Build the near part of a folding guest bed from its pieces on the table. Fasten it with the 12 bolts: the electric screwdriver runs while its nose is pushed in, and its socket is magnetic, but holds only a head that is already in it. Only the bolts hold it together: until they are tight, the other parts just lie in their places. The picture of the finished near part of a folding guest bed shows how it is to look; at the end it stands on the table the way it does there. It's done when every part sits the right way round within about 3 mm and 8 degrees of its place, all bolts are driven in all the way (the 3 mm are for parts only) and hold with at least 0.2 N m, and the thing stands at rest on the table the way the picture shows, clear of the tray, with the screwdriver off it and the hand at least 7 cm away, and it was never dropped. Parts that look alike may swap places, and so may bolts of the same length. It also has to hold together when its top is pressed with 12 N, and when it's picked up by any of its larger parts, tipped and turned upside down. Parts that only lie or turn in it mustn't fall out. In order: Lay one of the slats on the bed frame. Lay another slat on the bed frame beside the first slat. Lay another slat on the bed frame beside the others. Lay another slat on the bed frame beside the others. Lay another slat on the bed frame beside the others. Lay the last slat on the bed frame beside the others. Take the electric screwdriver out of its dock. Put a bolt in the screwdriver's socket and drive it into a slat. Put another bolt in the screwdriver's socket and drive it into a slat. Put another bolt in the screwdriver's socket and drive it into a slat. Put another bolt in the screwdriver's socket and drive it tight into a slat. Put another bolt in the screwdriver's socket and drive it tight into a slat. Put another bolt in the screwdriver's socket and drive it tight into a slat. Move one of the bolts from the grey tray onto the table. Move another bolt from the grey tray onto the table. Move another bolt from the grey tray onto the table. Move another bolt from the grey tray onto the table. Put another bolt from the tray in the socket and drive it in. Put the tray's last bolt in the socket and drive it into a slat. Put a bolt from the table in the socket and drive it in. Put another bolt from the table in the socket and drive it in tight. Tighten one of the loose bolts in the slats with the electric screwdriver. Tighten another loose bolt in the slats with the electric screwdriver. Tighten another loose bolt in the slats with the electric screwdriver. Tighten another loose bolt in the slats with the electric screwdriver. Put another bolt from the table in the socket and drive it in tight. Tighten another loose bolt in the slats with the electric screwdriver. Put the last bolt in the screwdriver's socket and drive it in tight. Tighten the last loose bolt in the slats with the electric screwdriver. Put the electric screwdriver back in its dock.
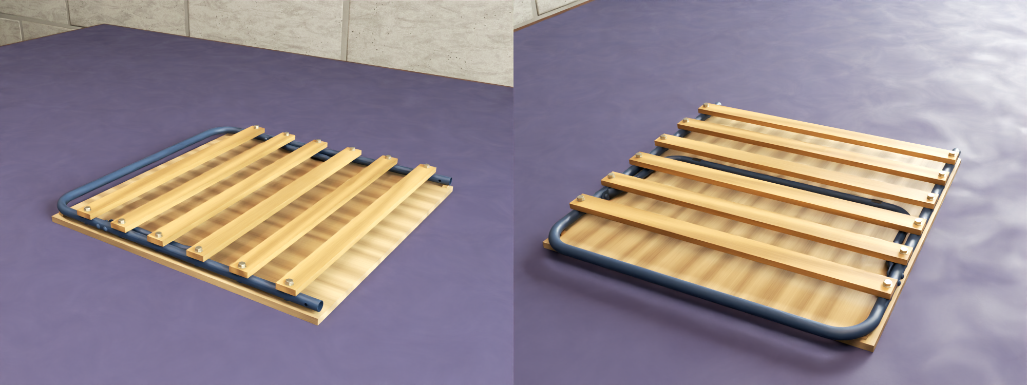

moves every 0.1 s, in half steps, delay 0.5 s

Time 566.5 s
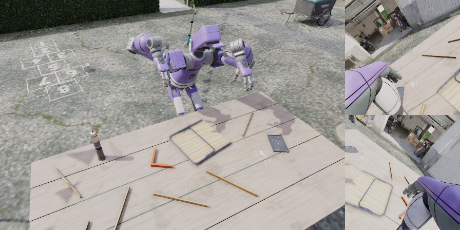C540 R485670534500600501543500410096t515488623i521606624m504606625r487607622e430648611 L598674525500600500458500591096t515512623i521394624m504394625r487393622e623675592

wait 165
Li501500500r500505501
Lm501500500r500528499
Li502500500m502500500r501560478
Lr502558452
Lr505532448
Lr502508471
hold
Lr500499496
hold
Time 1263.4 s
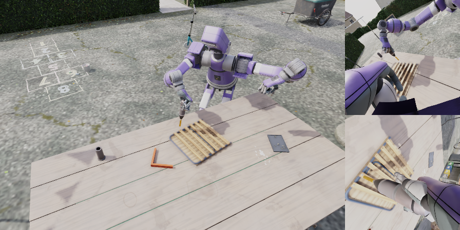C540 R509710504477562425590543508000t570593579i521540586m505539574r488543547e492706597 L636688518499600500600501493004t518467607i518439608m506457574r490460566e687681566

hold
hold
hold
hold
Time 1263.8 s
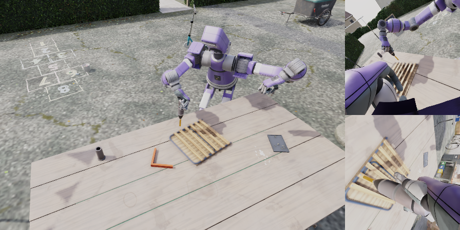C540 R507710504479563425591540508000t570593579i521540586m505539574r488543547e492706597 L636688518499600500600501493004t518467607i518439608m506457574r490460566e687681566

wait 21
L507508497502494499500
L523526489504484500500
L539544479507472501500
L552558471510462502500
L560568463510454502500
L562576457510450502500
L560578454511450504500
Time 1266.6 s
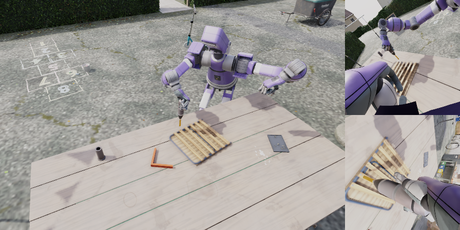C540 R507710504479563425591540508000t570593579i521540586m505539574r488543547e492706597 L638690517500600501600500498004t518467607i518439608m506457574r490460566e688682567

L558580450512450506500
L555578447509452505500
L551580445509452505500
L548580442508454507500
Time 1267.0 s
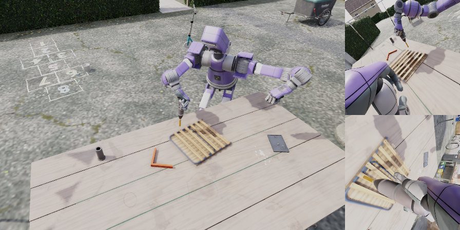C540 R508710504479563425591540508000t570593579i521540586m505539574r488543547e492706597 L650704510497600508596501529004t518467607i518439608m506457574r490460566e693686573

L547582440506454508500
L543582442505456506500
L540586444505456506500
L533586449503462507500
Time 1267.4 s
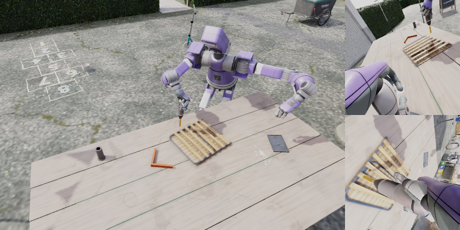C540 R508710504479563425591540508000t570593579i521540586m505539574r488543547e492706597 L661720499489598514579500561004t518467607i518439608m506457574r490460566e695689575

L529588453502466508500e477514471
L520580459501472506500
L511568468499480503500
L506554480501486502500
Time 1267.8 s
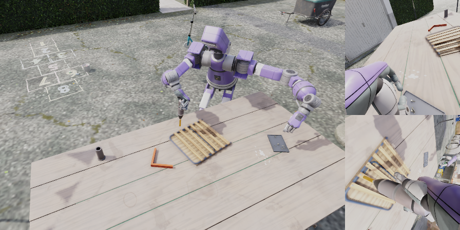C540 R508710504479563425591540508000t570593579i521540586m505539574r488543547e492706597 L670738486479597515556500583004t518467607i518439608m506457574r490460566e692691571

L502524490
hold
hold
hold
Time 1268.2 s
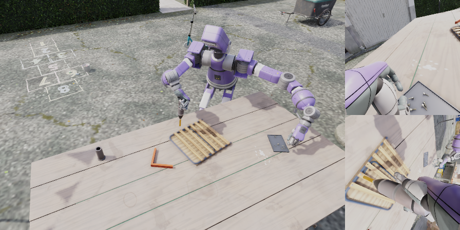C540 R508710504479563425591540508000t570593579i521540586m505539574r488543547e492706597 L675755478472595511538500593004t518467607i518439608m506457574r490460566e687695565

hold
hold
L500500500
hold
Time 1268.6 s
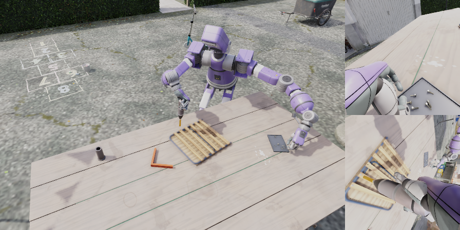C540 R507710504479563425591540508000t570593579i521540586m505539574r488543547e492706597 L675758476471595511535500594004t518467607i518439608m506457574r490460566e686696563

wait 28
L498502501
L492508502500496500500
L485512505500490500500
L479516508500488500500
L479520508498488501500
L486522507498492501500
L491520504500494500500
L495514503500496500500
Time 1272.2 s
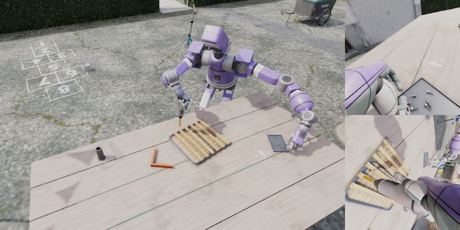C540 R507710504479563425591540508000t570593579i521540586m505539574r488543547e492706597 L674759477471595510533500594004t518467607i518439608m506457574r490460566e687696565

L496512502
hold
hold
hold
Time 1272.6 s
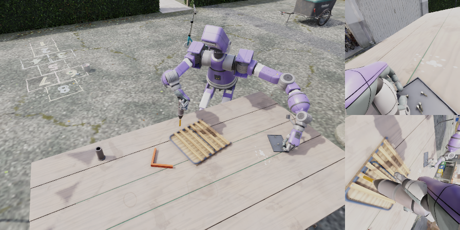C540 R507710504479563425591540508000t570593579i521540586m505539574r488543547e492706597 L670763478470595507526501597004t518467607i518439608m506457574r490460566e689696568

hold
hold
hold
L500502500
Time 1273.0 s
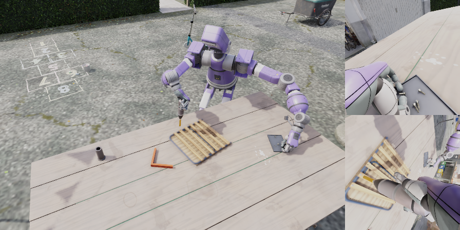C540 R507710504479563425591540508000t570593579i521540586m505539574r488543547e492706597 L670765478470595507525501597004t518467607i518439608m506457574r490460566e689696568

hold
L500502500
L502502499
L502504499
hold
L500500500
hold
Li499500501
